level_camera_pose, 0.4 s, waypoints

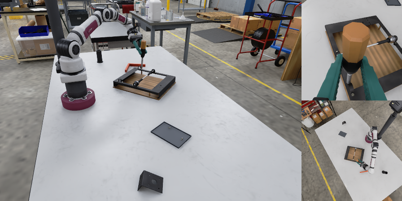R -46 407 1273, 45 62 -64, -80 -4 -60, 30. Camera 575, 1 52 86, 100 -1 0
R489602568545562436420496440030

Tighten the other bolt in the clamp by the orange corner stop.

R489603568545562436420497440001
